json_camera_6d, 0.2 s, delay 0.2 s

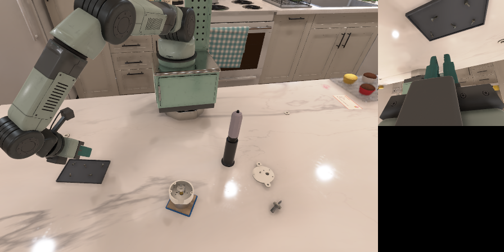R -328 80 674, 17 25 95, -97 -15 21, 14. Camera 596, 2 -77 -63
{"arm": {"position": [-0.328, 0.080, 0.674], "rotation": [-0.197, 0.956, -0.219, -0.966, -0.151, 0.211], "gripper": 0.014}}

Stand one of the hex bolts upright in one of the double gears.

{"arm": {"position": [-0.399, 0.098, 0.722], "rotation": [-0.227, 0.972, -0.057, -0.952, -0.209, 0.225], "gripper": 0.014}}
